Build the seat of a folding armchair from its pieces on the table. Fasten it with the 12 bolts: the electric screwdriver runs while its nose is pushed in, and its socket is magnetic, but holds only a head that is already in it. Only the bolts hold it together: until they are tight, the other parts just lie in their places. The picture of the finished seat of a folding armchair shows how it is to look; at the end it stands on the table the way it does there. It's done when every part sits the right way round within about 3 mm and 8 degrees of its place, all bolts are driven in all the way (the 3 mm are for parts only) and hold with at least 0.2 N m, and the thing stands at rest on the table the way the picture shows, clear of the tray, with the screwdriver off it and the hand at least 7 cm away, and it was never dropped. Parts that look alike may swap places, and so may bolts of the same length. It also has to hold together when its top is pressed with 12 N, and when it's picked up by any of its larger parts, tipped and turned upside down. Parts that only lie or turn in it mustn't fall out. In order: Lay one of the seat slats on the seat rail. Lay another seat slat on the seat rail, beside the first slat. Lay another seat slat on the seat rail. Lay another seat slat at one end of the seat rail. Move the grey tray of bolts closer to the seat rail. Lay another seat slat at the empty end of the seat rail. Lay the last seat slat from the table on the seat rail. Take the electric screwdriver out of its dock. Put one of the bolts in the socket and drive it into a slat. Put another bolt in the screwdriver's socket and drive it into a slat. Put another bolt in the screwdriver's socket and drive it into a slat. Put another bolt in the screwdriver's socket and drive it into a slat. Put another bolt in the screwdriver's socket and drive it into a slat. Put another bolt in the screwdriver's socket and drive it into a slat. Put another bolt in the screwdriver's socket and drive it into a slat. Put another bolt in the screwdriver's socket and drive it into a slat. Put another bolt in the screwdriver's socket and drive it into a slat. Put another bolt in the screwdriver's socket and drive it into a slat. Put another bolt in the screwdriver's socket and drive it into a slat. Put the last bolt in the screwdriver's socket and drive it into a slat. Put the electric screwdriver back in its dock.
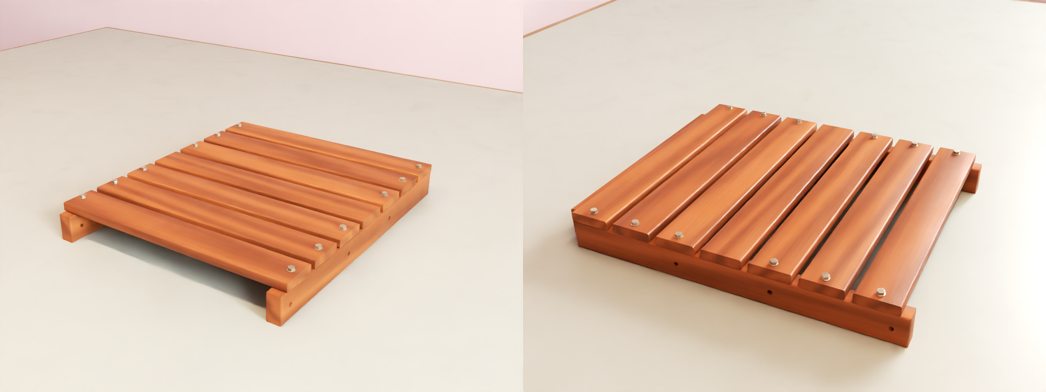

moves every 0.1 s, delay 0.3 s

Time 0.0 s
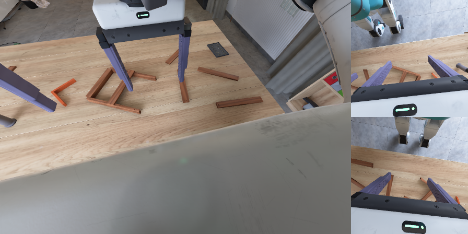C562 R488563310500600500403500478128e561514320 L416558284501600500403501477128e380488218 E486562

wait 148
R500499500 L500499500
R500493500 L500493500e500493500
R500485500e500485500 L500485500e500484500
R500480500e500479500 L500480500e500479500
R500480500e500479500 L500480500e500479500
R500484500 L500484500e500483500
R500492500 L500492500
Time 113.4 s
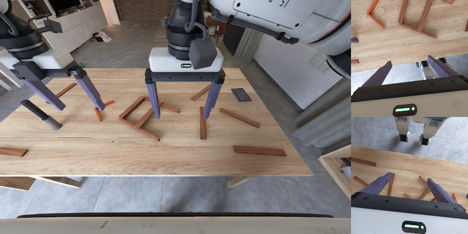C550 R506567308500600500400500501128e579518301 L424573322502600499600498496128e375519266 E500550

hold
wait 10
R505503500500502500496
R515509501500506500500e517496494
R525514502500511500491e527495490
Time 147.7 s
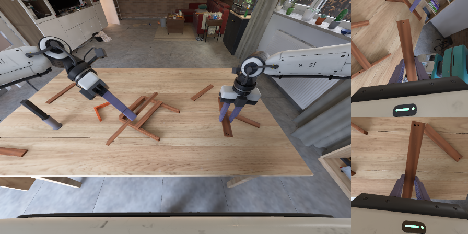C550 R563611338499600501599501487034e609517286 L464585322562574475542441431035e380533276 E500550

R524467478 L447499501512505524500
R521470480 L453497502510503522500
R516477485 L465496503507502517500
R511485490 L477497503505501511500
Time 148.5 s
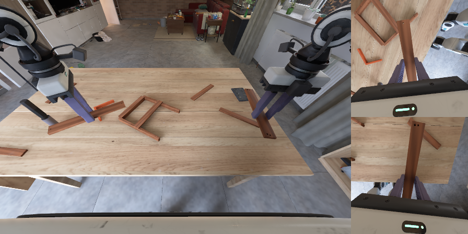C550 R582584321499600500599501487034e627514262 L424584323500600500549500413035e374523266 E500550

hold
B508500500
B522500500
B534500500
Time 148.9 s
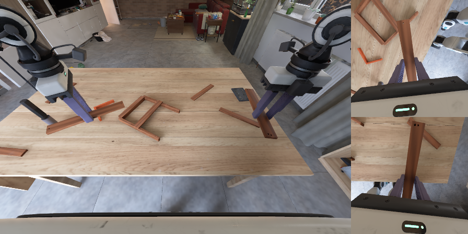C550 R582584321500600500599500487034e627514262 L423584323500600500549500413035e374523266 E500550

B537500500
B529500500
B513500500
hold
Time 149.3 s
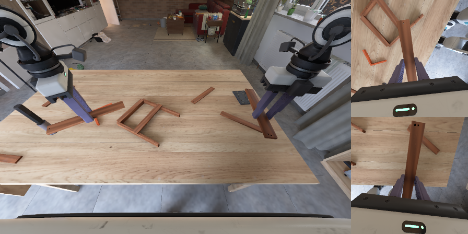C550 R582584321499600500599501487034e627514259 L424584323500600500549500413035e374523264 E500550

hold
R500499500501500500500
hold
hold
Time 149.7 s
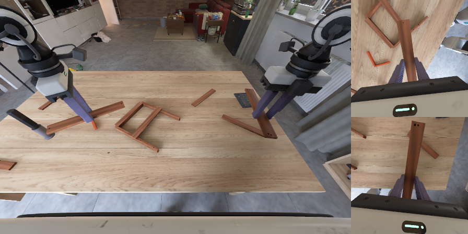C550 R582584321500600500599500487034e627514262 L424584323500600500549500413035e374523267 E500550

hold
L500500500
hold
hold
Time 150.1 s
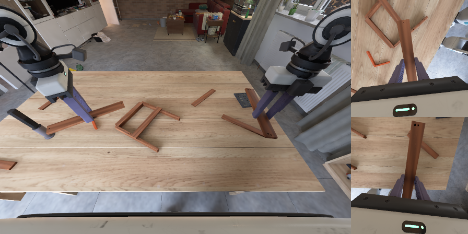C550 R582584321500600500599501487034e627514262 L424584323500600500549500413035e374523266 E500550

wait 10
L504503502500499500500
L509508507501497501500
L516514512502494502500
L524520517502492502500
L529525520503491502500
